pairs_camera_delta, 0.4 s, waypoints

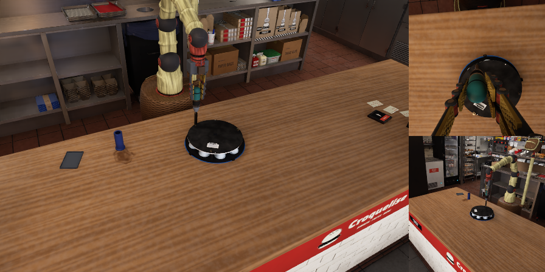R -37 -200 1498, -5 79 61, 90 -24 38, 35. Base. Camera 988, 3 -79 -61

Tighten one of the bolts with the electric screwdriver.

position x=+2 y=+1 z=+4 rotation rx=-0.4 ry=+0.4 rz=-0.5 grip=-35 | base forward=+0 left=+0 turn_left=+0.0
